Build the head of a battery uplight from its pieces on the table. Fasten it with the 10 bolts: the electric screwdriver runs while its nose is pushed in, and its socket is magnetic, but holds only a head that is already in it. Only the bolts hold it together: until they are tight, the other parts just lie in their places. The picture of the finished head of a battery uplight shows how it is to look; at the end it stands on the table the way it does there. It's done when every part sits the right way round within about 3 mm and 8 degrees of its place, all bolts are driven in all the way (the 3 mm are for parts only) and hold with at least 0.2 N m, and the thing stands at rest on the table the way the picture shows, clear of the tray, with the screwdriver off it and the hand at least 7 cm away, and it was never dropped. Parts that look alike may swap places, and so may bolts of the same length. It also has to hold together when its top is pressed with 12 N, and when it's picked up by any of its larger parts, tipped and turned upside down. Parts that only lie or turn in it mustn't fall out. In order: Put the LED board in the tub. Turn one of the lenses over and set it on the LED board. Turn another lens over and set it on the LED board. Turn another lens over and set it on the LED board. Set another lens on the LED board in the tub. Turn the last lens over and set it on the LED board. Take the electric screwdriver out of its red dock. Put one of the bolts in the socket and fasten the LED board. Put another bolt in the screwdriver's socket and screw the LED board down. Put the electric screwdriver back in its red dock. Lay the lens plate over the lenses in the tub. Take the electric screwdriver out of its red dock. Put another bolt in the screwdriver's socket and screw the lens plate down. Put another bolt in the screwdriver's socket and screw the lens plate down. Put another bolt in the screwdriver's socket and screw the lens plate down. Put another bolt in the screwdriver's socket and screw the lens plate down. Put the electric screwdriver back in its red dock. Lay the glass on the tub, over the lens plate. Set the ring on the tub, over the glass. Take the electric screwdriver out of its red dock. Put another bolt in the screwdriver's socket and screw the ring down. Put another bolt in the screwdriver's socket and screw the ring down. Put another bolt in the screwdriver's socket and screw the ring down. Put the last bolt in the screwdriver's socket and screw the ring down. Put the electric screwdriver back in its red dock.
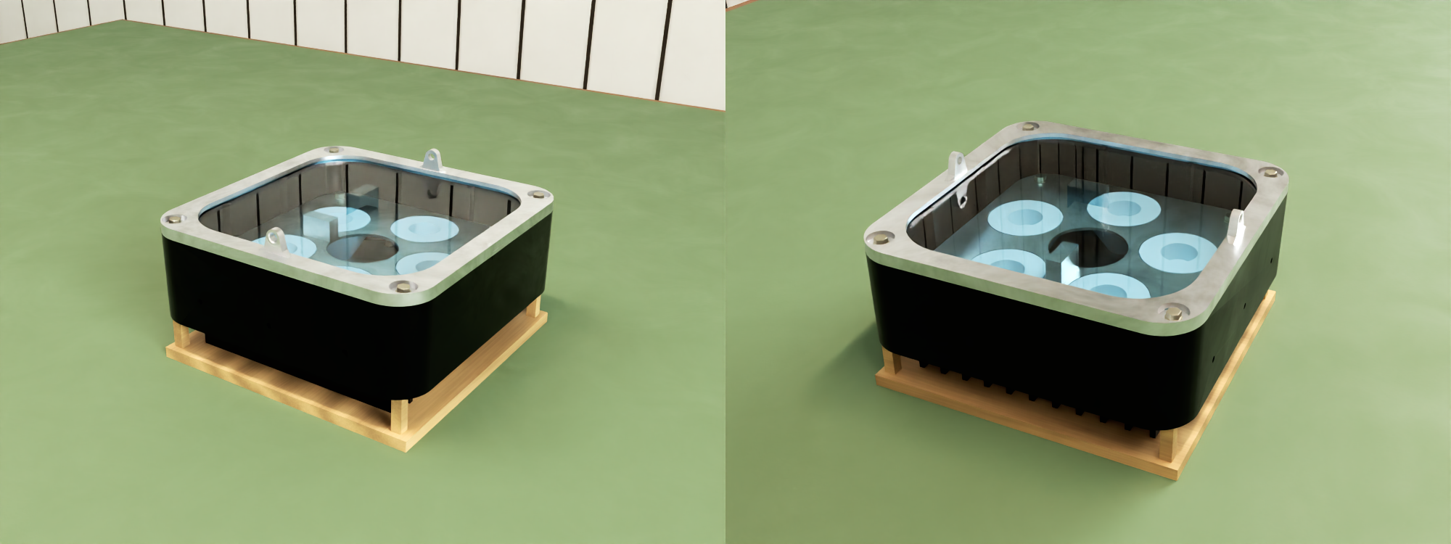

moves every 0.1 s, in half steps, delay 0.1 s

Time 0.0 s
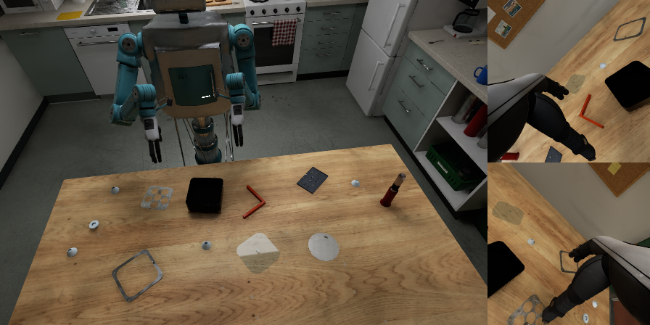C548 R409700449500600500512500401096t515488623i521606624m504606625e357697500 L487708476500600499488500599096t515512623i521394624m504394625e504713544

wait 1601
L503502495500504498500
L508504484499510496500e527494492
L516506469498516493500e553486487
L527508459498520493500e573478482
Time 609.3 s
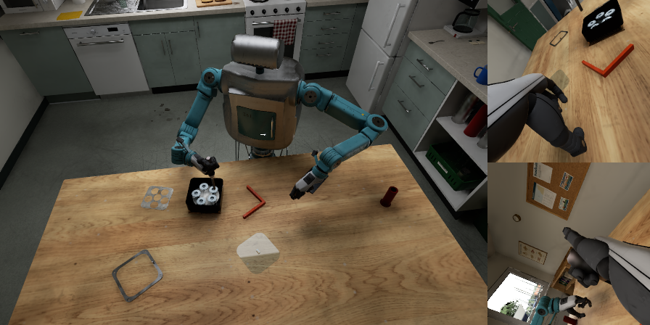C548 R473702438594469513518512402000t567595579i521531570m505532562e420744522 L556756430499600504588498548032t516487612i516422610m506457574e635706482

R461500571496472499500 L521524538506558500500t501490498i501510499
R468498560498474500500 L521526538507558498500t501490499i501511499
R476500544498482500500 L521526538507558498500i501505500
R485500527498488500500 L519524538505558497500t501495500i501504500
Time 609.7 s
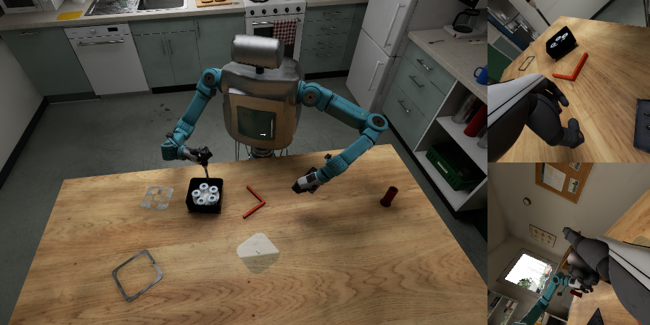C548 R465702454590469531536511407000t567595579i521531570m505532562e415743528 L561761438502600508600497507014t517474607i517434608m506457574e635707482

R495500513 L521522538505556497500t500498500i500501500
L521522538505556497500t500500498i501507497m500500499
L519524538505556495500t500494496i502512495m500500497
L519522540503556495500t501490495i502513494
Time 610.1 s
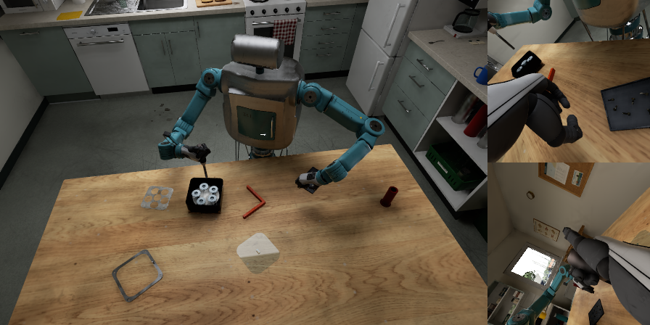C548 R463702457588468536541510409000t567595579i521531570m505532562e414743529 L566766447508599510594496465007t517470606i518439607m506457574e632712480

L521522540503556495500t501492497i501506497m500500497
L521522540503556495500t500503503i498491505m500500502
L521524540503556495500
L520524534501548494500
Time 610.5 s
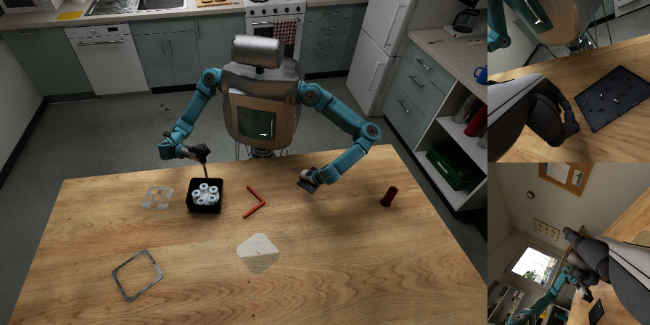C548 R463702457588468536541510409000t567595579i521531570m505532562e414743529 L571771455515599507570494429000t518463603i520447604m507457571e629716479

L516528525501536496500m500500502
L512528518501522496500i500499500
L508522508500510498500
L503514503
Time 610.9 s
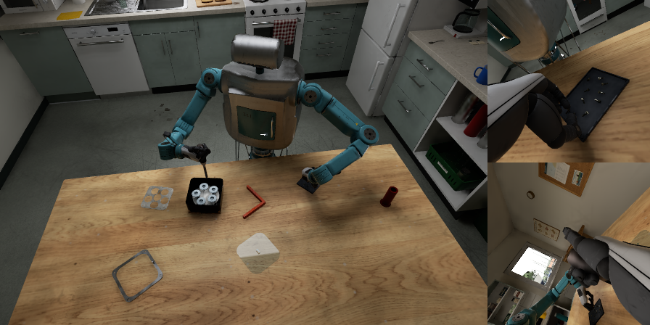C548 R463702457588468536541510409000t567595579i521531570m505532562e414743529 L575777461520598503548493412005t518467606i518439608m507457574e628719478

hold
hold
hold
hold
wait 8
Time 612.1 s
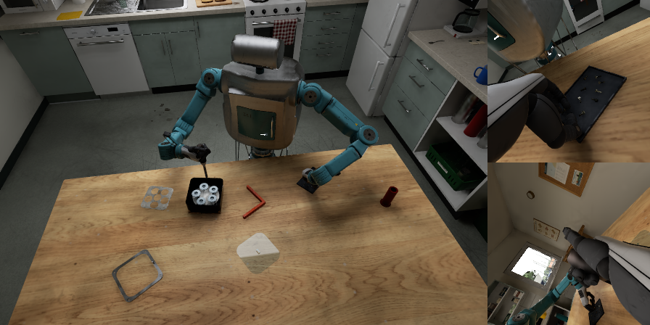C548 R463702457588468536541510409000t567595579i521531570m505532562e414743529 L575779461520598503547493412005t518467606i518439608m507457575e628719479

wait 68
L502502500
L504508501
L507514504
L511520507
L511522507
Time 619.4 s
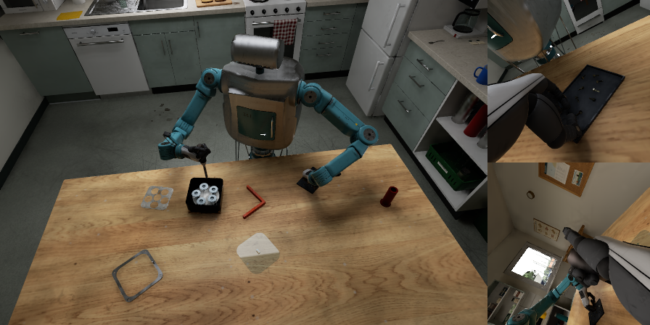C548 R463702457588468536541510409000t567595579i521531570m505532562e414743529 L577781461520598503547493412005t518467606i518439608m507457575e628719479

L505520503
L502516500
L500512500
hold
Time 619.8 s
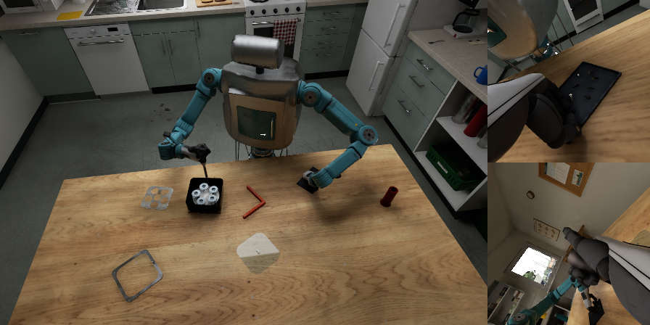C548 R463702457588468536541510409000t567595579i521531570m505532562e414743529 L578785462520598503547493412005t518467606i518439608m507457575e628720480

L500502502
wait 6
L500502500
L500504500
hold
L500504498t500498499i500502499m500500499
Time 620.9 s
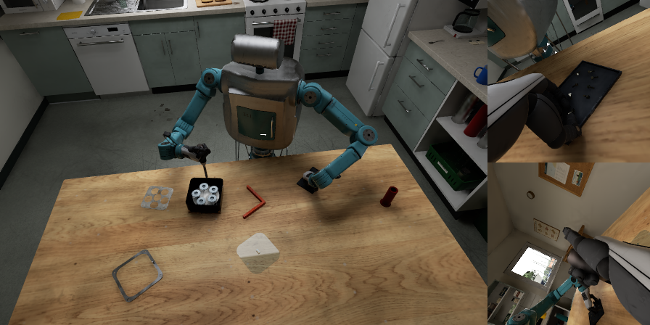C548 R463702457588468536541510409000t567595579i521531570m505532562e414743529 L578786462520598503547493412005t518467606i518439607m507457575e628720480

Lt500496499i500504499m500500497
hold
Lt500497499m500500497
Lt500498499i500502500m500500497
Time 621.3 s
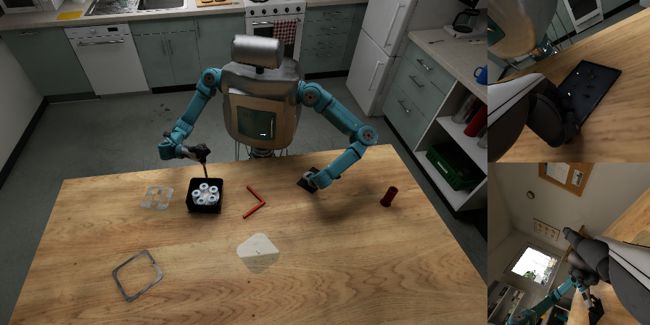C548 R463702457588468536541510409000t567595579i521531570m505532562e414743529 L578786462520598503547493412000t518464605i519443606m507457572e628721480

Lt500499500i500501500m500500497
Lt500499500i500502500m500500497
Lt500498500m500500497
Li500502500m500500497
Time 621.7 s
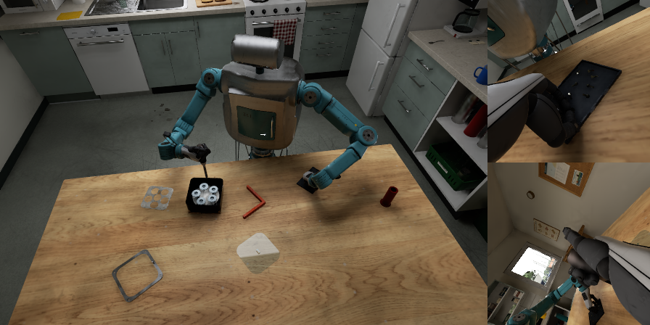C548 R463702457588468536541510409000t567595579i521531570m505532562e414743529 L578786462520598503547493412000t518462605i519444606m507457568e628721480

L502502500m500500497
Lt500498500i500502500
L500502500m500499498
Lt500498500i500502500
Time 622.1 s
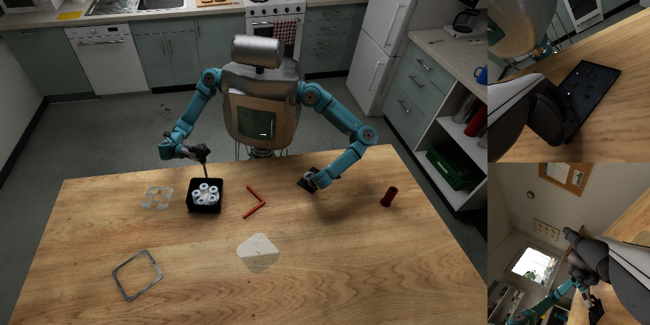C548 R463702457588468536541510409000t567595579i521531570m505532562e414743529 L578786462520598503547493412000t518460605i519446606m507457565e628721480

hold
Lt500498499
Li500502499m500499499
Lt500497499
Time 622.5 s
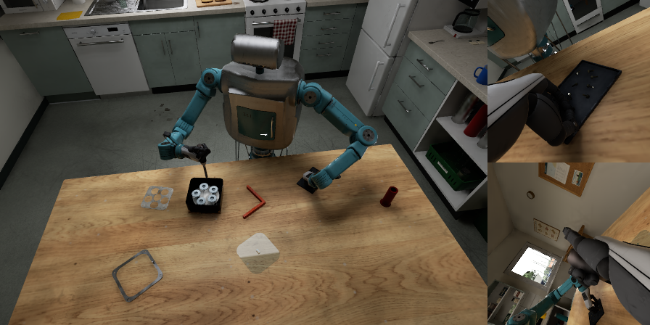C548 R463702457588468536541510409000t567595579i521531570m505532562e414743529 L578786462520598503547493412000t518460605i519446606m507456564e628721480

hold
hold
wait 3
Le496512507
hold
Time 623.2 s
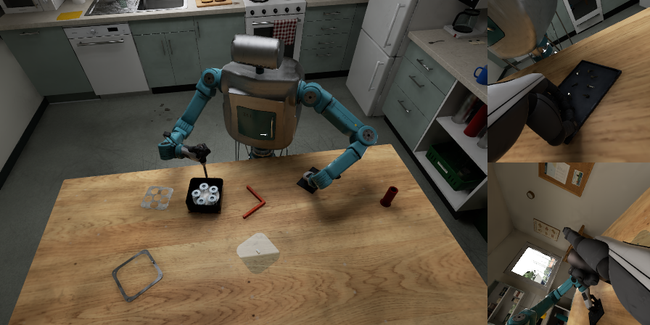C548 R463702457588468536541510409000t567595579i521531570m505532562e414743529 L578786462520598503547493412000t518460605i519446606m507455563e628721480

hold
R500500500 L502500500
L502498500
L500496500
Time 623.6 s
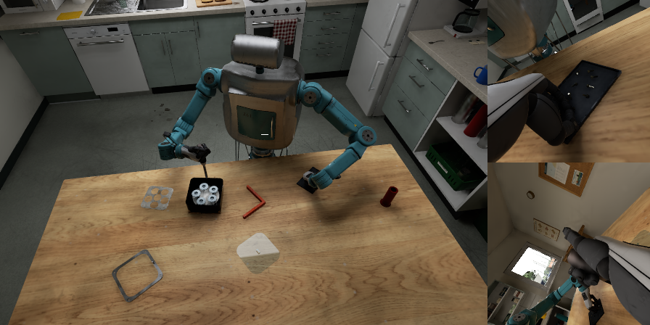C548 R463702457588468536541510409000t567595579i521531570m505532562e414743529 L578786462520598503547493412000t518460605i519446607m507455563e628722481

L498494500i500503499
hold
L500498500
hold
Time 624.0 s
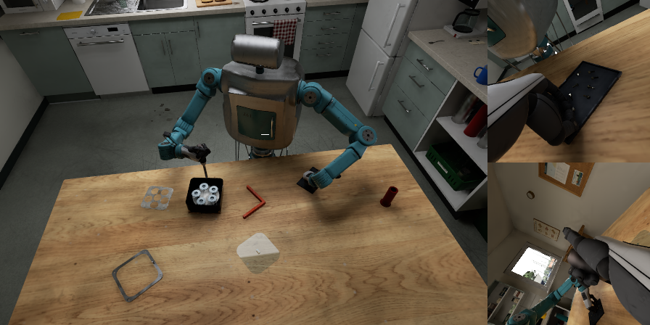C548 R463702457588468536541510409000t567595579i521531570m505532562e414743529 L578785462520598503547493412000t518460605i519446607m507455563e628722481

hold
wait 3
Lt501494497i501507497m500501501
Lt502488493i503512493m500501502
Lt502484490i503515490m500500501
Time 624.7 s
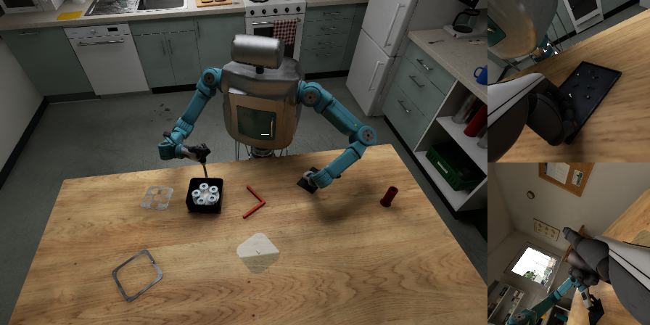C548 R463702457588468536541510409000t567595579i521531570m505532562e414743529 L578785462520598503547493412000t518460605i519447607m507455563e628722481

hold
L500494500t502483489m500499499
L500484500i503515489
L500474500
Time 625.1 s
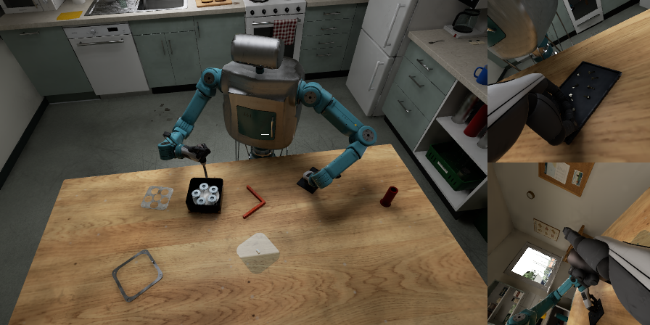C548 R463702457588468536541510409000t567595579i521531570m505532562e414743529 L578785462520598503547493412000t518459606i519447608m507455564e628721481

L500468500
L500468500
L500476500
L500486502m500500499
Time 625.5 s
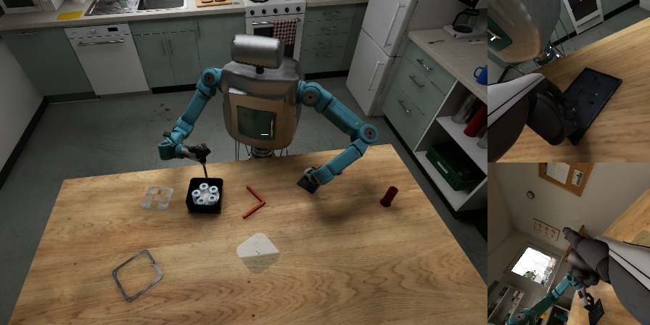C548 R463702457588468536541510409000t567595579i521531570m505532562e414743529 L578778462520598503547493412000t518459606i519447608m507455563e629719481

L500494500
L500498500
hold
hold
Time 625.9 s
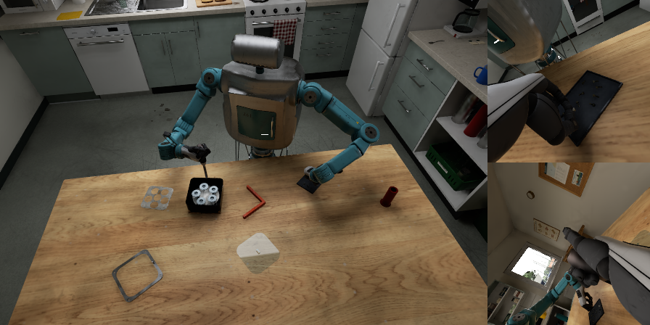C548 R463702457588468536541510409000t567595579i521531570m505532562e414743529 L577776462520598503547493412000t518459606i519447608m507455562e629718481

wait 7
Li503516488
hold
L498500500502498499500
L494498500502494499500
L485496502504486499500
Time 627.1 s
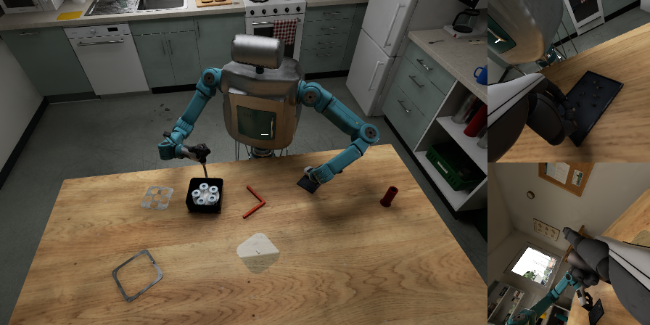C548 R463702457588468536541510409000t567595579i521531570m505532562e414743529 L577776462520598504548494412000t518459606i519447608m507455562e629718480

L476494504507478498500
L466492504509470496500
L460490504511464497500
L456488503513462497500
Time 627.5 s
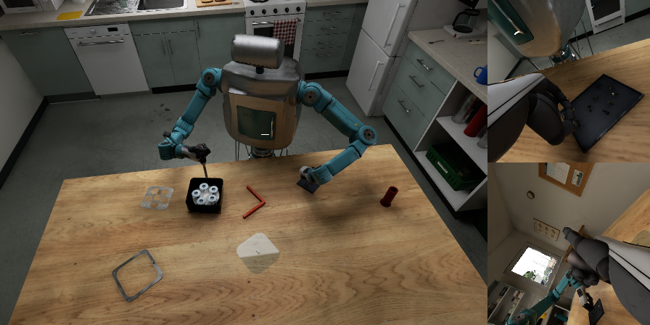C548 R463702457588468536541510409000t567595579i521531570m505532562e414743529 L571775463521597513563497422000t518459606i519447608m507455562e627720480

L454488503514460495500
L454488501516460496500
L455486499517462496500
L455486497519464497500
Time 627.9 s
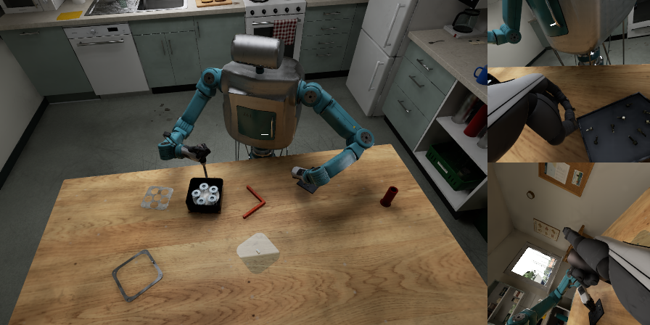C548 R463702457588468536541510409000t567595579i521531570m505532562e414743529 L561772465518594530583502444000t518459606i519447608m507455562e625724479

L455486497519464497500
L456488495519464497500
L456488495521466497500t503484489
L454488492525466498500
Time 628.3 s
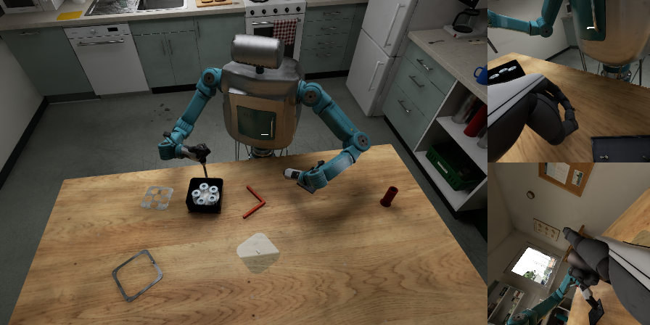C548 R463702457588468536541510409000t567595579i521531570m505532562e414743529 L551769464510587548595506469000t518459606i519447608m507455562e621727477

L453488492525468498500
L454490492525468498500i503516488
L457490491527468499500
L457488491529470501500
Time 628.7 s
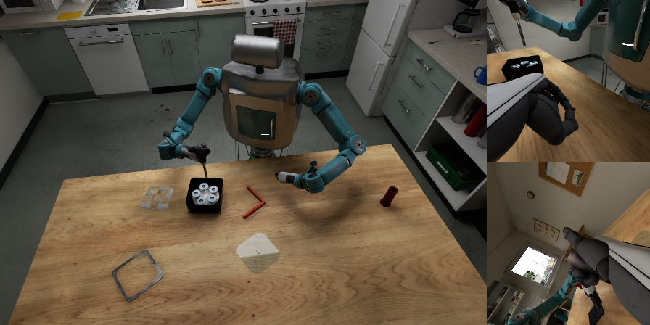C548 R463702457588468536541510409000t567595579i521531570m505532562e414743529 L540766464498576565600508495000t518459606i519447608m507455562e617731476

L455488489529472501500
L454488488531474502500
R502498500 L456488487532474504500
R509496498 L457488483532476504500
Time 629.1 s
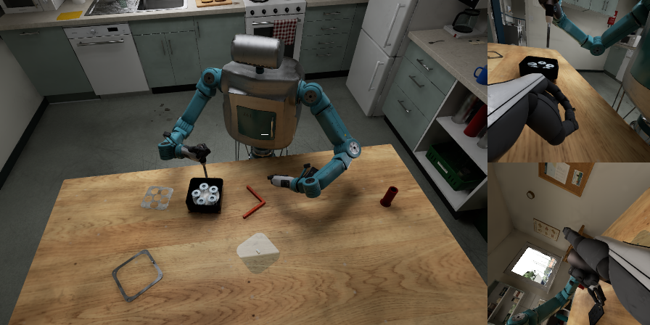C548 R463702457588468536541510409000t567595579i521531570m505532562e414743529 L529762462482559579598507517000t518459606i519447608m507455562e613735476

R522490495500498502500 L458488479532478504500
R546480491500496502500 L459486475533478507500
R569472489500494500500 L461486474535478509500t503484490
R582468486500492500500 L462486472534480511500
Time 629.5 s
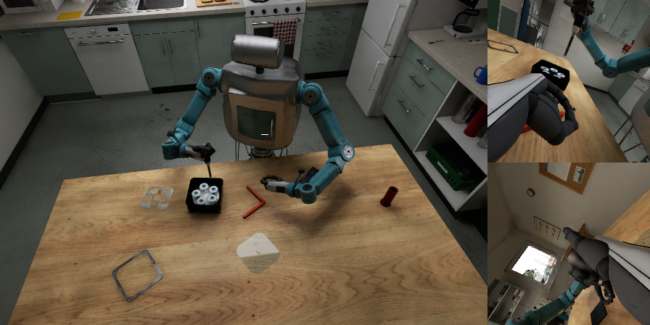C548 R470699456587469538543510410000t567595579i521531570m505532562e416743526 L520758457466537587594504535000t518459606i519447608m507455562e607739475

R587466483500492502500 L461486467536480513500e468518496
R589466482500492502500 L462484463535480515500
R589466482500492500500 L466484462535482517500
R589464482500494500500e534478449 L468484463534484521500
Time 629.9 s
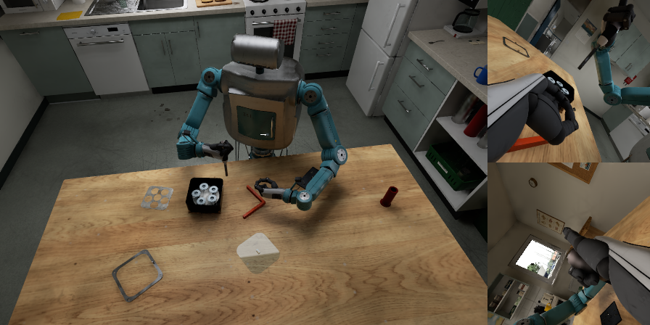C548 R489692452584469544549510413000t567595579i521531570m505532562e423741516 L511754450452509587587502549000t518459606i519447608m507455562e599743475

R589464482500494502500e521466450 L470484465529484522500
R587466483500494502500 L475486469524486519500
R583468484500494500500 L484490475519490513500
R563474487500494500500e534476465 L492492483512494509500
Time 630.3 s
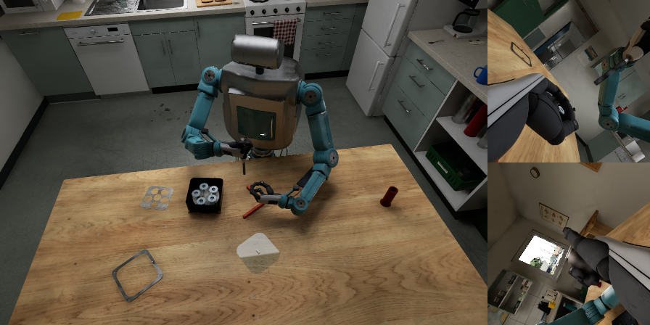C548 R507684448581469549554510416000t567595579i521531570m505532562e430735504 L504750442443483581582503558000t518459606i519447608m507455562e590748476

R541482492 L494496492505498505500
R517490496
L498500500
hold
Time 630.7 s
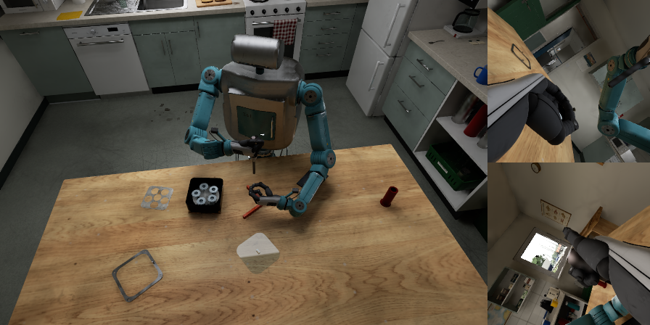C548 R515681447580468551556510418000t567595579i521531570m505532562e436731499 L503749440443478579581503559000t518459606i519447608m507455562e587748476

hold
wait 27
R500504500500498502500
R500512500
R502524500500494500500
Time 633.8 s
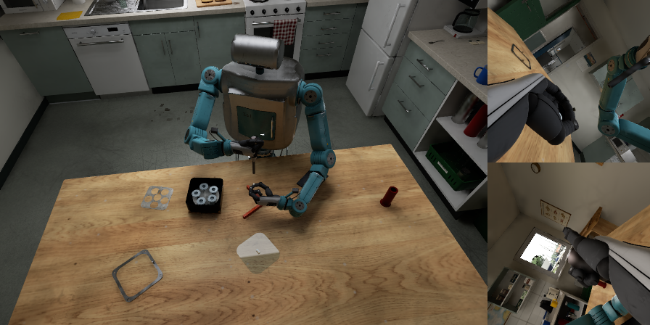C548 R515682447580469551556510418000t567595579i521531570m505532562e436731499 L503749440443479579581503559000t518459606i519447608m507455562e587748476

R502538500500492500500
R502544500500492500500
R502542500500494502500
R500534500500496502500
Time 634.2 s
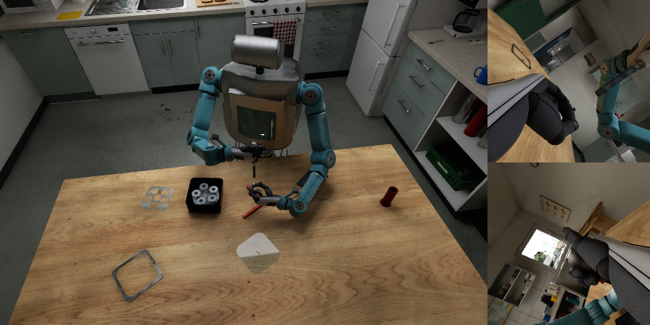C548 R515689447578468555560510421000t567595579i521531570m505532562e438734500 L503749440443478579581503559000t518459606i519447608m507455562e587748476

R500528500
R500520500
R500514500
R500508500 Li504516487
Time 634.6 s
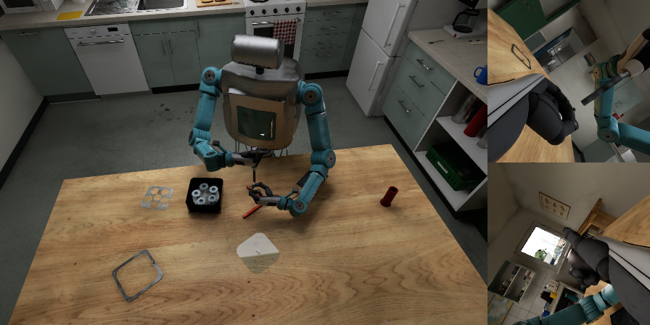C548 R515695447577468556561510422000t567595579i521531570m505532561e439736502 L503749440443479579581503559000t518459606i519447608m507455562e587748476

hold
hold
hold
hold
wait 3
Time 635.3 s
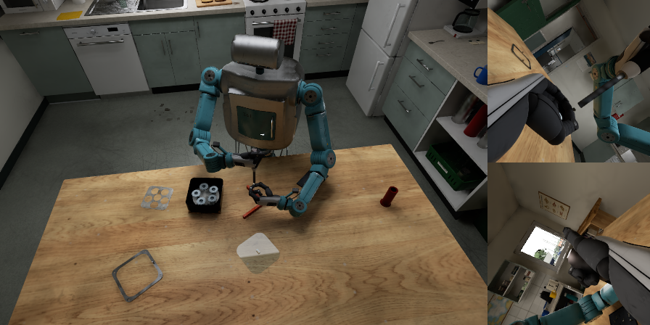C548 R515697447577469556561510422000t567595579i521531570m505532561e439737502 L503749440443478579581503559000t518459606i519447608m507455562e587748476

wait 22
Lt502485490
hold
hold
hold
hold
hold
hold
hold
hold
hold
hold
hold
hold
hold
hold
Lt502485491
L500498500
L502494500498500500500
L502492499497500497500
L502490499495500497500
L500490498495500497500
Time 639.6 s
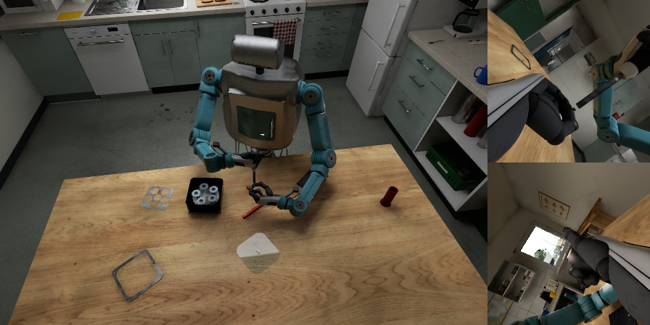C548 R515697447577469556561510422000t567595579i521531570m505532561e439737502 L504748440443480579581503559000t518459606i519447608m507455562e588748475

L500492498
L500496498
hold
L502500500
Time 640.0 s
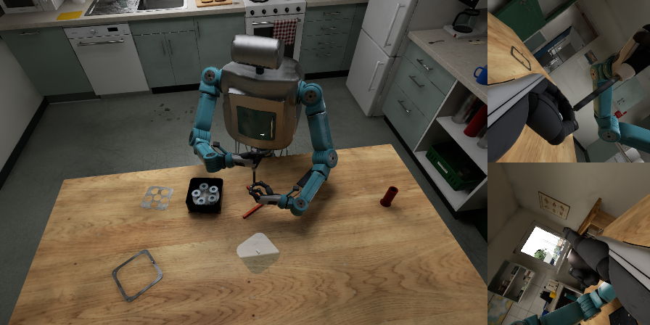C548 R515697447577469556561510422000t567595579i521531570m505532561e439737502 L504746440442483580581503559000t518459606i519447608m507455562e589747475

L501498502
hold
L500500502
L498500501
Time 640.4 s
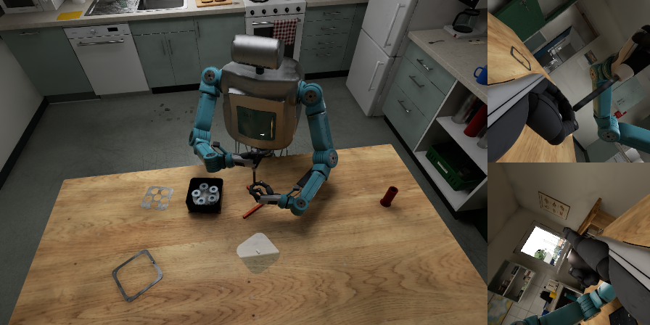C548 R515697447577469556561510422000t567595579i521531570m505532561e439737502 L504746440442483580581503559000t518459606i519447608m507455562e589747475

L496500501
L496500499
L499500498
L501500496
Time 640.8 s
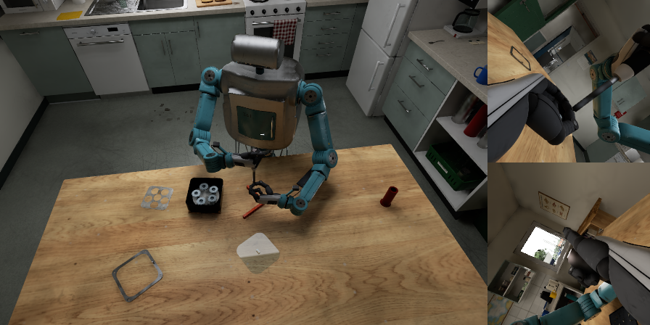C548 R515697447577468556561511422000t567595579i521531570m505532561e439737502 L503746440442483580581503559000t518459606i519447608m507455562e589747475

L503500497
L504500499
L504500501
L503500503
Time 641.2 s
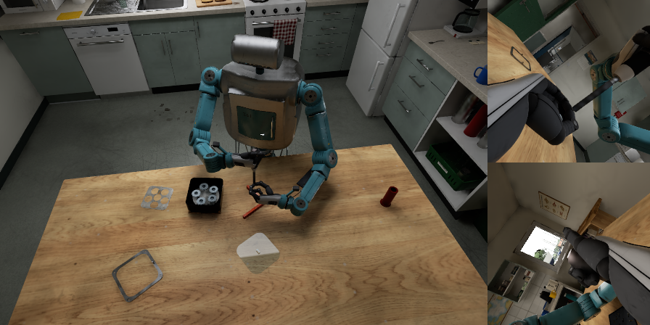C548 R515697447577469556561510422000t567595579i521530570m505532561e439737502 L504746439442483580581503559000t518459606i519447608m507455562e589747474

L499500504
hold
L498500501
L498500500
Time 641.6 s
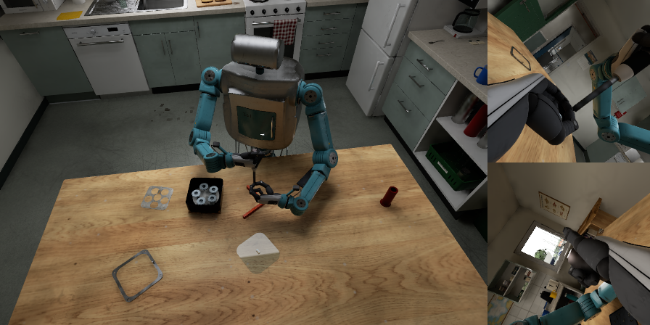C548 R515697447577468556561510422000t567595579i521531570m505532561e440737502 L504746440442483580581503559000t518459606i519447608m507455562e589747475

hold
hold
L500498500
hold
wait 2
